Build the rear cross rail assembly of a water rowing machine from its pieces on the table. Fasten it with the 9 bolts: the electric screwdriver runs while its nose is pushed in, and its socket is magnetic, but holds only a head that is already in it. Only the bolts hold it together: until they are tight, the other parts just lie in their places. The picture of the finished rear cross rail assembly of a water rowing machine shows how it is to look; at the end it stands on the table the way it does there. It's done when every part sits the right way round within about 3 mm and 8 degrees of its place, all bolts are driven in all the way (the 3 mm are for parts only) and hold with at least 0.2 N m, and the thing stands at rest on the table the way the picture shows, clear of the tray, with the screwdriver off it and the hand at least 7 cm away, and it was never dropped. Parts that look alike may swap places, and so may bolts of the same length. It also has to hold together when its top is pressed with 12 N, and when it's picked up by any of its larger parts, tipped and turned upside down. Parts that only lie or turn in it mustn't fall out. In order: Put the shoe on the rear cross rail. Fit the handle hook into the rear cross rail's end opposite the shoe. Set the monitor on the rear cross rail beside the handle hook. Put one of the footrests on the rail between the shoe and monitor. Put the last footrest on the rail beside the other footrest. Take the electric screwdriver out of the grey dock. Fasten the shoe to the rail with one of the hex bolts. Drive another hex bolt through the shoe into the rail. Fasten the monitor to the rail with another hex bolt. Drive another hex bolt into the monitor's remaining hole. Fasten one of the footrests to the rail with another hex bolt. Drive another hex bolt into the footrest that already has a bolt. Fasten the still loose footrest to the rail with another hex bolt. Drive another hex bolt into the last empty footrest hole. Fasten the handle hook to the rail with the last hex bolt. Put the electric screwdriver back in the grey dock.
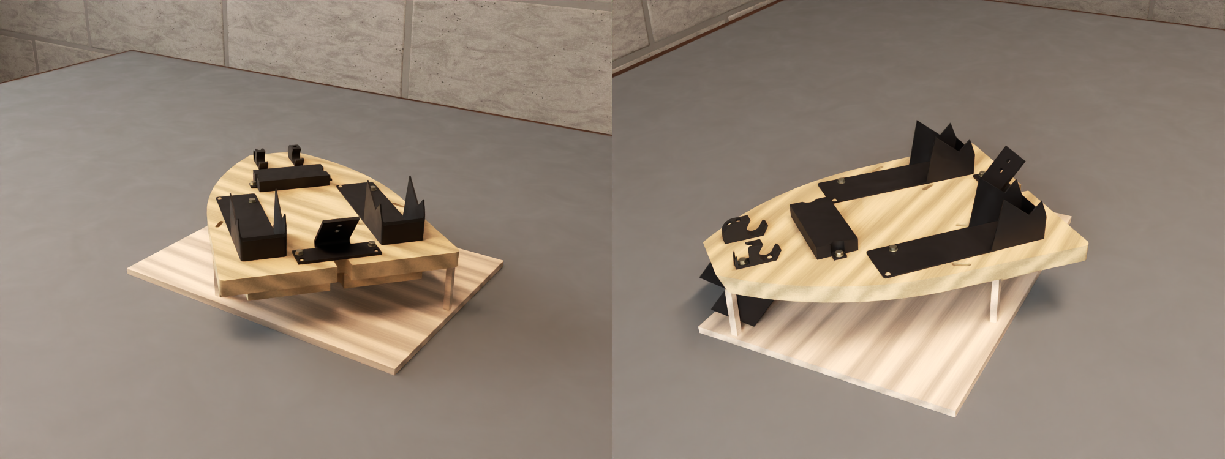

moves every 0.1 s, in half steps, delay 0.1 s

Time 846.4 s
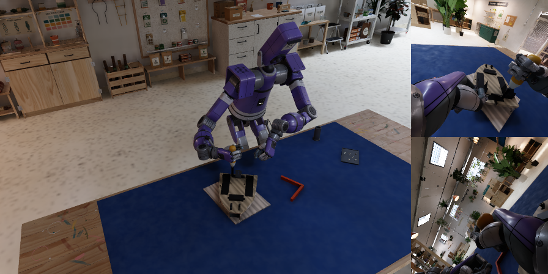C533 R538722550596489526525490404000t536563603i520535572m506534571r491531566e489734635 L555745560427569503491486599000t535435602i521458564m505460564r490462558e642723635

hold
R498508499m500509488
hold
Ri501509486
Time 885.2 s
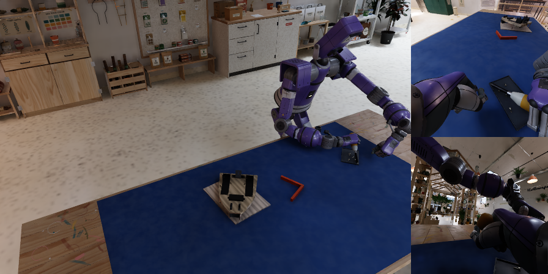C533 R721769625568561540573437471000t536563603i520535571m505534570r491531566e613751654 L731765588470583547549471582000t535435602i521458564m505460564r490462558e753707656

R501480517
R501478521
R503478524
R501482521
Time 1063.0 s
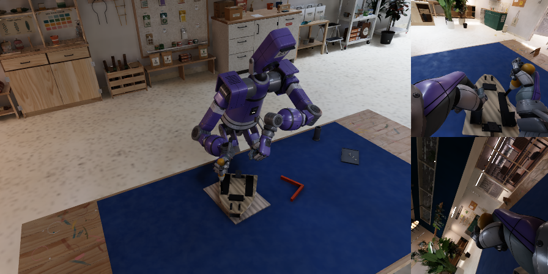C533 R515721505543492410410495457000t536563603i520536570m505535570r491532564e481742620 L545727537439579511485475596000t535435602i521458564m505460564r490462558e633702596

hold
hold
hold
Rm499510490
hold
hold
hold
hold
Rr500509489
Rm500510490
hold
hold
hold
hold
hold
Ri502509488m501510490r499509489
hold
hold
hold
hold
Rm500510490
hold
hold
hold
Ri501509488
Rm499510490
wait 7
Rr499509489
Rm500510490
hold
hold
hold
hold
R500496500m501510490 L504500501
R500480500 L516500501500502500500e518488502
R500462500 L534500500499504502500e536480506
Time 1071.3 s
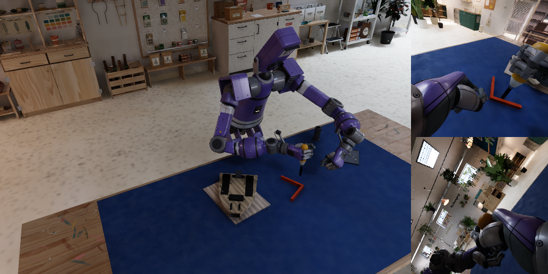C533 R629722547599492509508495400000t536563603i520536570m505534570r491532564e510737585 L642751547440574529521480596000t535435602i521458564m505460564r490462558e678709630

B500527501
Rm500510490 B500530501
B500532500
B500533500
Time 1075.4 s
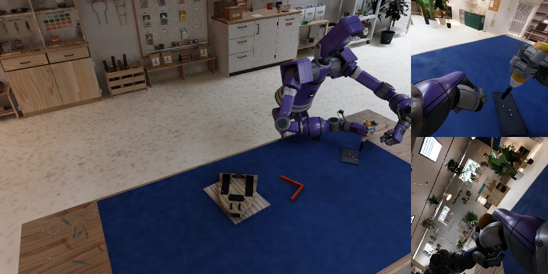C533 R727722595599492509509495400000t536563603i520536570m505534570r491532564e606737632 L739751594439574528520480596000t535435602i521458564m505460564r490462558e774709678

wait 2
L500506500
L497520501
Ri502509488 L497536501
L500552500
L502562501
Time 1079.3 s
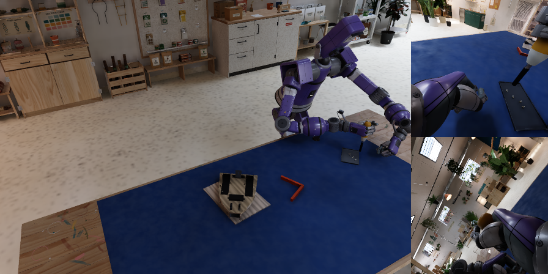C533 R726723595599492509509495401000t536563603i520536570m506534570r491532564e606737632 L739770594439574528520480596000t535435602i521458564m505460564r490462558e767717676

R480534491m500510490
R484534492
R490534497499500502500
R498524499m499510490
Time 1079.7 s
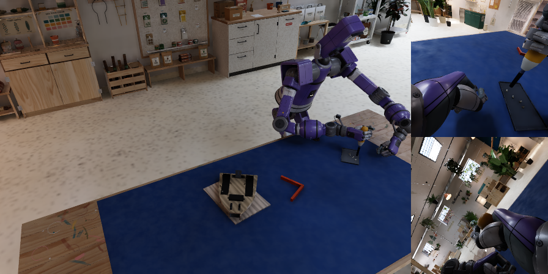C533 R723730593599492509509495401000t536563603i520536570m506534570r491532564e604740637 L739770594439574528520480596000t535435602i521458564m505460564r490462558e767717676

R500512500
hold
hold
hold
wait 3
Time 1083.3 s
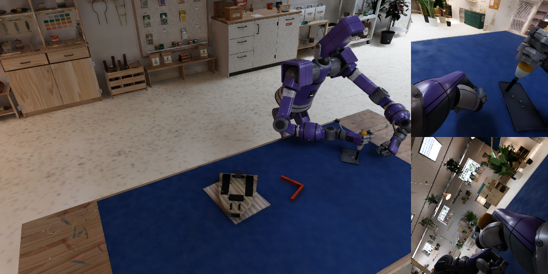C533 R723736593599492509509495401000t536563603i520536570m505535570r491532564e607745645 L739770594439574528520480596000t535435602i521458564m505460564r490462558e767717676

hold
hold
Rm501510490
hold
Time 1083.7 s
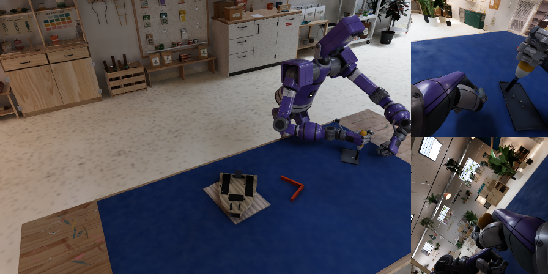C533 R723736593599493509509495401000t536563603i520536570m505535570r491532564e607745645 L739771594439574529520480596000t535435602i521458564m505460564r490462558e767717676

hold
R500500500
R499502502499498502500
R499502502499494502500
R499502504500488500500
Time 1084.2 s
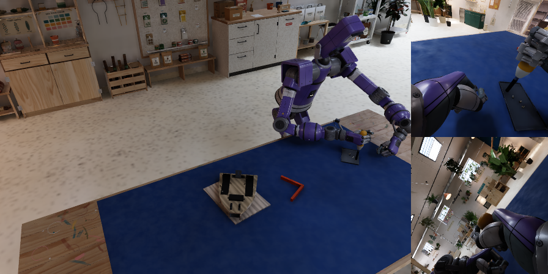C533 R723736593599493510509495401000t536563603i520536570m506535570r491532564e607745645 L739770594439574528520480596000t535435602i521458564m505460564r490462558e767717676

R498502506500482500500r500509488
R496502507499474502500m499510490
R496502507499468502500
R493502508500464500500
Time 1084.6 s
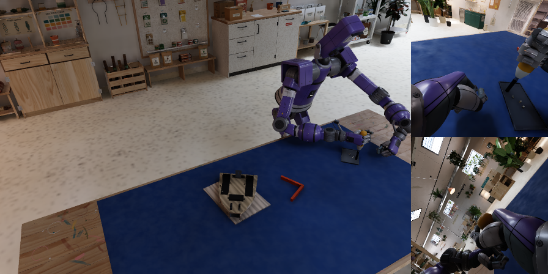C533 R723736595597493522522495403000t536563603i520536570m506534570r491532563e607745645 L739770594439574528520480596000t535435602i521458564m505460564r490462558e767717676

R492500510500462500500
R491500510500462500500
R489500507500462500500
R489500507500462500500
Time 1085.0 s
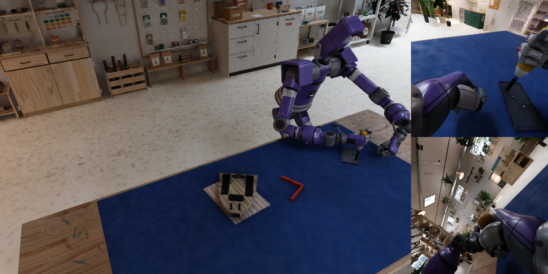C533 R721736598588493547546495412000t536563603i520536570m505534570r491532563e609744642 L739770594439574528520480596000t535435602i521458564m505460564r490462558e767717676

R488500504500460500500
R489500503500462500500
R489500503498462499500
R487500502498462499500m500510490r499509489
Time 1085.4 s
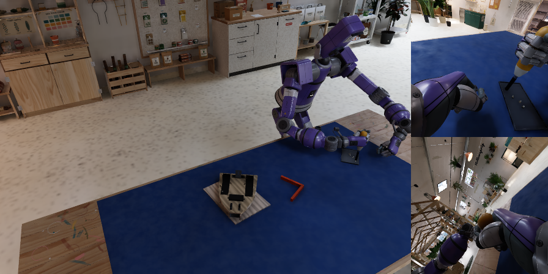C533 R718736600572493569569495427000t536563603i520536570m505534570r491532563e613741635 L739770594440574528520480596000t535435602i521458564m505460564r490462558e767717676

R485500499500460500500
R485500499500460500500
R486500498500462500500
R486500498500464500500
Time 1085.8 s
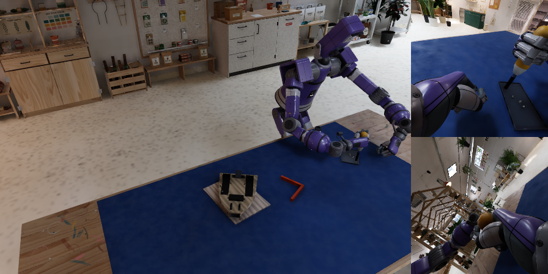C533 R714736601548492587587495452000t536563603i520536570m505534569r491532564e622736625 L739770594440574528520480596000t535435602i521458564m505460564r490462558e767717676

R489500496497468501500
R493500496497476501500
R499500491498486499500
R503500490500494500500
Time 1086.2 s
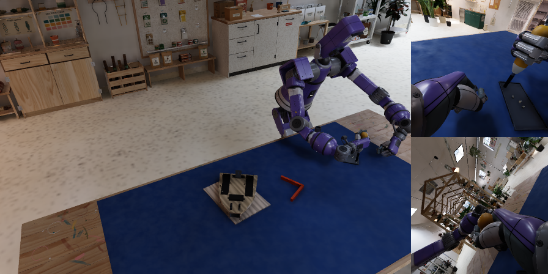C533 R711736601531492595595495469000t536563603i520536570m505534569r491532564e629731620 L739770594440574528520480596000t535435602i521458564m505460564r490462558e767717676

R505500491
R503500490
R502500488
Rm501510491
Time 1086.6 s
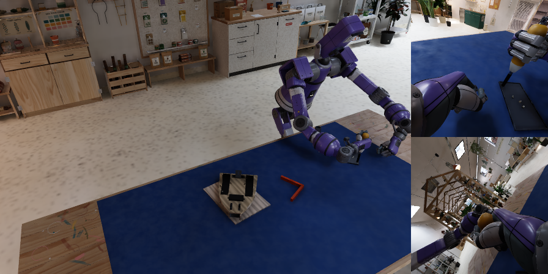C533 R711736599528492596596495471000t536563603i520536570m505534569r491532564e633729618 L739770594439574528520480596000t535435602i521458564m505460564r490462558e767717676

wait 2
R501500498
hold
Rm500510491
R500498500
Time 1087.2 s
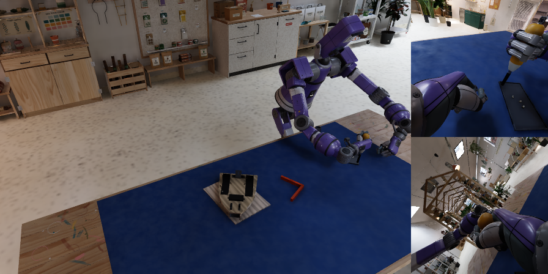C533 R712736598529492595596496471000t536563603i520536570m506534569r491532564e633729617 L739770594439574528520480596000t535435602i521458564m505460564r490462558e767717676

R498494499
R497490501496496499500m499510491
R502492513490488505500
R508498528481480513500
R512506540475472519500r498509489
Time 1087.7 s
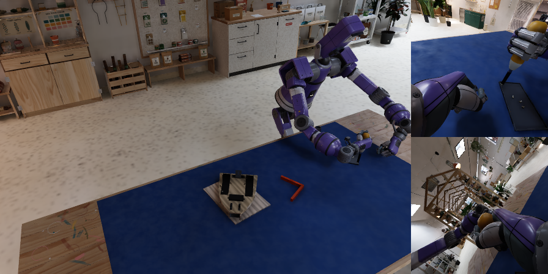C533 R711735599525495597597496474000t536563603i520536570m505535570r491532563e633728617 L739770594439574528520480596000t535435602i521458564m505460564r490462558e767717676

R512514546472466522500
R509518549471464524500
R505520548469464524500
R501522549469464524500r499509489
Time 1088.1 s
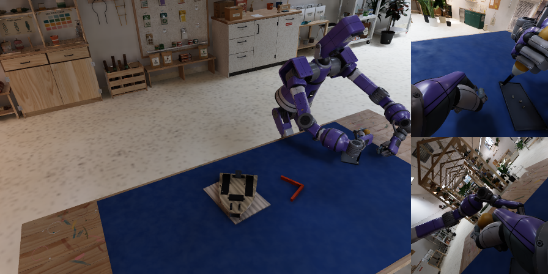C533 R713739608502514599600508496000t536563603i520536570m505535570r490532563e637724614 L739770594439574528520480596000t535435602i521458564m505460564r490462558e767717676

R500524546469464524500
R494528544469464525500m501510490
R491528541469462525500r500509490
R485530539469462524500
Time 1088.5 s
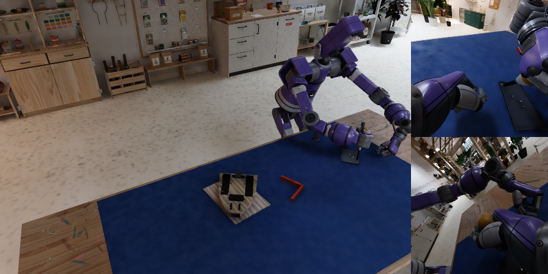C533 R711745618473532591595527518000t536563603i520536570m505535570r490532563e642720612 L739770594439574529520480596000t535435602i521458564m505460564r490462558e767717676

R484530537469464524500
R481534534467464523500e519484494
R478534529469464524500e520476492
R473532525469464524500e520474490
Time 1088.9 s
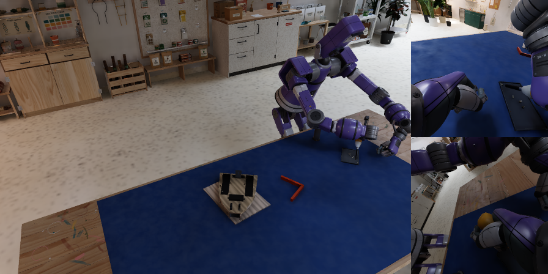C533 R706752625444543571581548534000t536563603i520536570m506535570r491532563e647717611 L739770594439574529521480596000t535435602i521458564m505460564r490462558e767717676

R472532522470464522500e520474492
R474532517475468519500e518474491
R478530510479476514500e517476493
R487526502487486508500m500510490
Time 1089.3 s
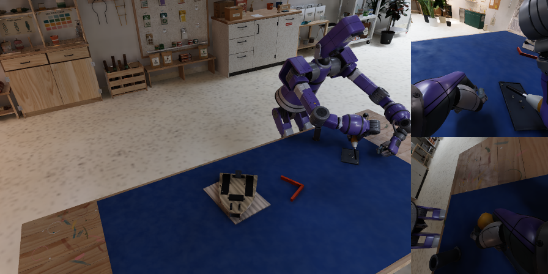C533 R699760629421543543560569541000t536563603i520536570m506535570r491532564e652711609 L739771594439574529521480596000t535435602i521458564m505460564r490462558e767717676

R497520497e509490499
R501516496
R503510497
R500508500
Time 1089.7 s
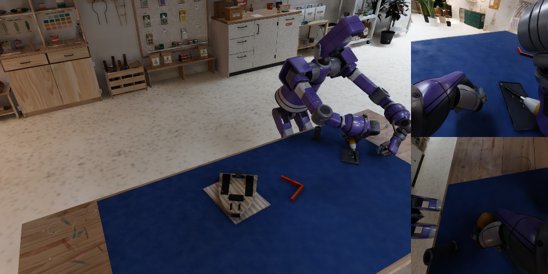C533 R698764628418542538556572540000t536563603i520536570m506535570r491532563e654710609 L739771594439574529521480596000t535435602i521458564m505460564r490462558e767717676

Rm499510490
hold
hold
hold
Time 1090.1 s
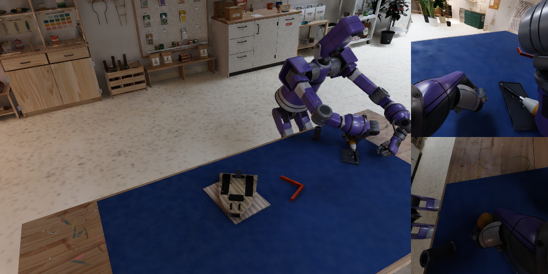C533 R698765628418543538556573539000t536563603i520536570m505535570r491532563e654710609 L739770594439574528520480596000t535435602i521458564m505460564r490462558e767717676

Ri501508487
hold
hold
R500500500
hold
Rr498509490
hold
Rm500510490
hold
hold
hold
Rr499509490
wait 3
Rr499509491
hold
Ri501508486
hold
hold
Rr500509491
Rm501510491
hold
hold
R501500498
R501500492
R502500488m500510490
R501500490r499509491
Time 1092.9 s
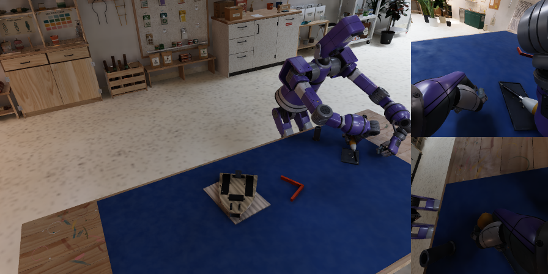C533 R698765627418543538556573539000t536563603i520536570m506535570r491532563e654710609 L739770594439574528520480596000t535435602i521458564m505460564r490462558e767717676

R501500492m499510490
R498500493
R498500493
R498500493
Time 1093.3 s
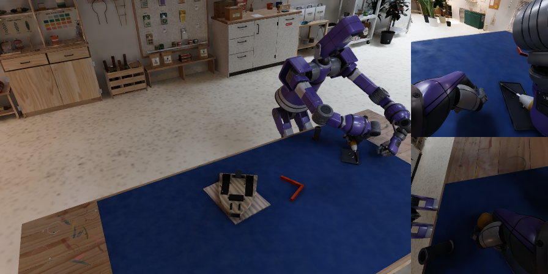C533 R698765626418543538557573539000t536563603i520536570m505534569r491532563e654710609 L739770594439574528520480596000t535435602i521458564m505460564r490462558e767717676

R500500494r498509491
R500500494m500510491
R502502494503500497500
R502504494502502494500
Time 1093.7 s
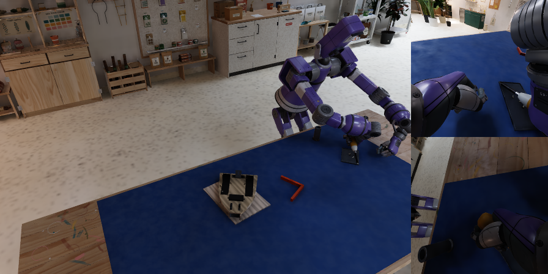C533 R698765624418543538556573539000t536563603i520536570m505534569r490532563e655709609 L739770594439574528520480596000t535435602i521458564m505460564r490462558e767717676

R503506497502506486500
R507510498501512477500
R509512499502516469500
R510512501501518465500r499510491
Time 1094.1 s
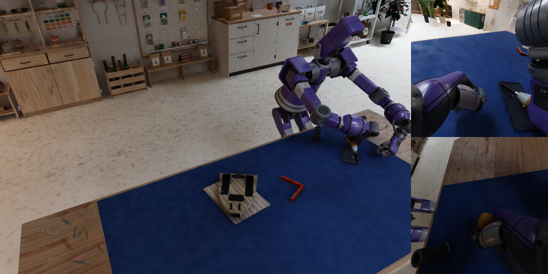C533 R699766624424551541565567535000t536563603i520536570m505535570r490532563e650710608 L739770594439574528520480596000t535435602i521458564m505460564r490462558e767717676

R513510500500518462500
R513510500500518462500
R513510500502518463500e438516503
R513508498502518463500
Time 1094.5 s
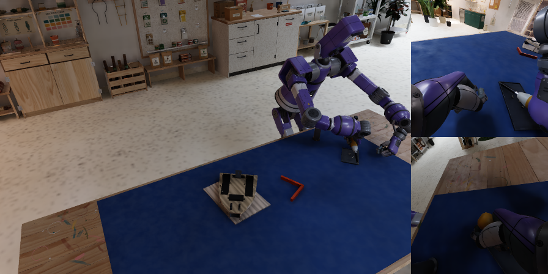C533 R702769625445569548584549524000t536563603i520536570m506535570r491532564e637713607 L739770594439574528520480596000t535435602i521458564m505460564r490462558e767717676

R513506498500518462500r500509491
R516506497500518462500
R516506497501518465500
R516506497500518462500
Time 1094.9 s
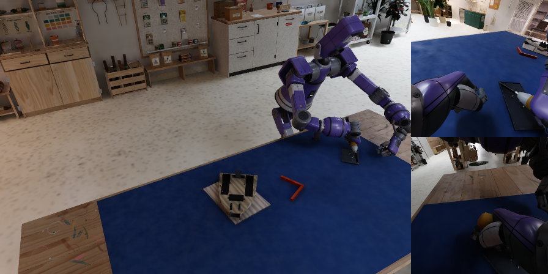C533 R706771626471581552596527512000t536563603i520536570m506535570r491532564e624717609 L739770594439574528520480596000t535435602i521458564m505460564r490462558e767717676

R515504494500518462500
R515502494500518462500
R516502495500518462500r499509491
R516500495500518462500
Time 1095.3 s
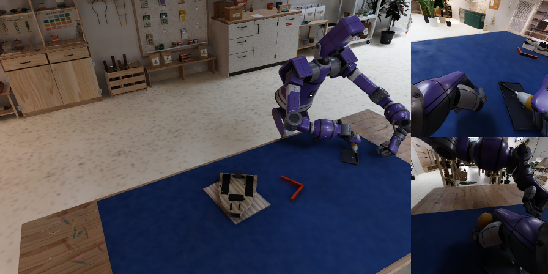C533 R710772626500585552600501498000t536563603i520536570m506535570r491532563e614722614 L739770594439574528520480596000t535435602i521458564m505460564r490462558e767717676

R517500493500518462500
R517498493500518462500
R517498493498518461500
R517496493498516461500
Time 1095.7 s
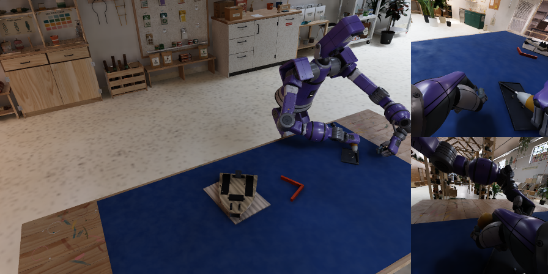C533 R714772626529583548596475485000t536563603i520536570m506535570r491532563e606727621 L739770594439574528520480596000t535435602i521458564m505460564r490462558e767717676

R515496492500516462500
R516494490499516464500
R514494490499516464500
R513494492498514468500m500510490
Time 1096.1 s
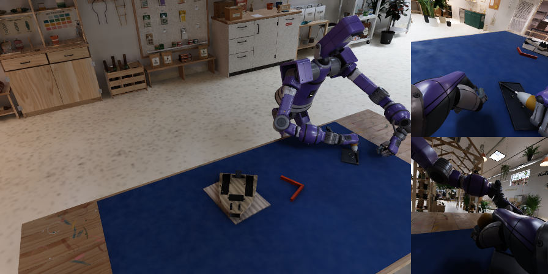C533 R718770625555573541584452474000t536563603i520536570m506535570r491532563e603736632 L739770594439574528520480596000t535435602i521458564m505460564r490462558e767717676

R509494492499510477500i501508487
R503490497
R499488502r498509491
R498486508
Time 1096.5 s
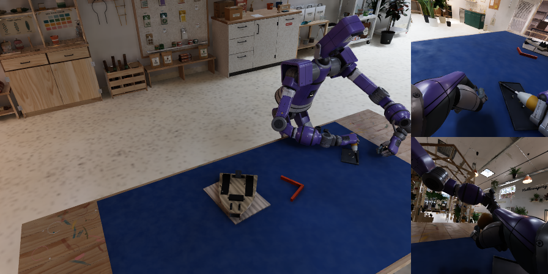C533 R720769624569564534572439468000t536563603i520536570m506534569r491532563e603743642 L739770594439574528520480596000t535435602i521458564m505460564r490462558e767717676

R499484515501498498500e491494495
R503482524
R506480527
R504482527r500509491
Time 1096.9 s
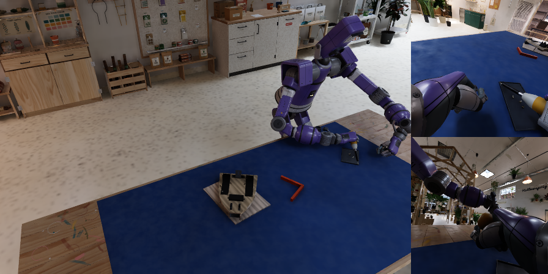C533 R720766627570562535572438467000t536563603i520536570m505535569r490532564e602742642 L739770594439574528520480596000t535435602i521458564m505460564r490462558e767717676

R502486520
hold
Rm500510491
hold
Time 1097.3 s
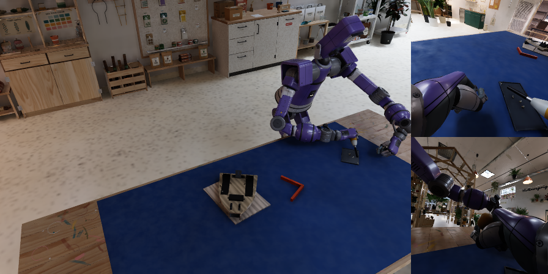C533 R721763631570562536572438468000t536563603i520536570m505535570r491532564e601741641 L739770594439574528520480596000t535435602i521458564m505460564r490462558e767717676

hold
hold
Ri502508487
hold
Rr499509490
hold
hold
Ri501508487
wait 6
Rm500509490r500509490
hold
hold
hold
hold
hold
Rr499509490
hold
R498498499499498504500
R497500501499496508500
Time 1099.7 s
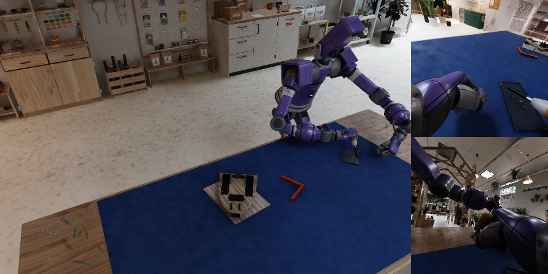C533 R721763631570562536572438468000t536563603i520536570m505534569r491532563e601741641 L739770594439574528520480596000t535435602i521458564m505460564r490462558e767717676

R496502501499492515500
R491504501500488525500e499446426
R487504500501482534500e504430411
R483506501501478540500
